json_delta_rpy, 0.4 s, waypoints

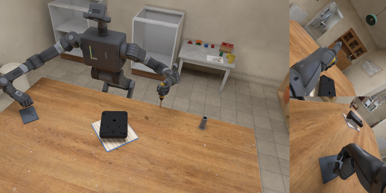R 464 -378 58, -1 1 -100, -16 99 1, 1, tips 17 33 105, 19 54 105, 7 43 72, -10 40 64, -21 39 58. L 288 447 331, 58 -81 8, -81 -58 -9, 0, tips 66 -95 80, 22 -48 83, 5 -43 80, -11 -41 78, -29 -49 77. Base. Camera 1317 625 1126, -75 -17 -65, -27 96 7

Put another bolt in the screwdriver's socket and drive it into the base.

{"right": {"position": {"x": 3.2, "y": -4.4, "z": -29.3}, "rotation": {"roll": -0.4, "pitch": -0.5, "yaw": 1.8}, "grip": 0.03, "thumb": {"thumb_x": 0.6, "thumb_y": 0.8, "thumb_z": 1.5}, "index": {"index_x": -1.1, "index_y": 5.6, "index_z": 2.1}, "middle": {"middle_x": 0.0, "middle_y": 0.1, "middle_z": 0.1}, "ring": {"ring_x": 0.0, "ring_y": -0.1, "ring_z": 1.0}, "little": {"little_x": 0.5, "little_y": -0.3, "little_z": 0.8}}, "left": {"position": {"x": -0.1, "y": -0.1, "z": 0.4}, "rotation": {"roll": 0.3, "pitch": 0.1, "yaw": 0.0}, "grip": 0.01, "thumb": {"thumb_x": -1.4, "thumb_y": 0.0, "thumb_z": 0.4}, "index": {"index_x": 0.2, "index_y": 0.3, "index_z": -3.5}, "middle": {"middle_x": 0.1, "middle_y": 0.3, "middle_z": -4.7}, "ring": {"ring_x": 0.0, "ring_y": 0.1, "ring_z": -3.5}, "little": {"little_x": 0.0, "little_y": 0.7, "little_z": -1.5}}, "base": {"forward": 0.0, "left": 0.3, "turn_left": 0.0}}
